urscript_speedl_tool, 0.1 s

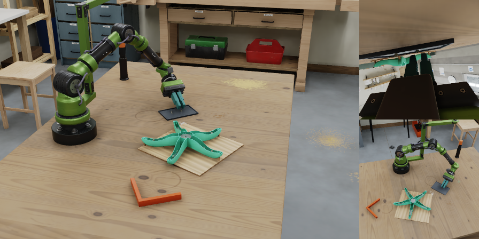R 0 779 1752, 36 50 -79, 91 0 41, 10. Camera 809, 0 44 90, 100 1 0

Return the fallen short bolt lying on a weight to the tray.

speedl(in_tool([0.022, 0.000, 0.012, 0.00, 0.00, 0.00]), a=5)
rq_move(227)
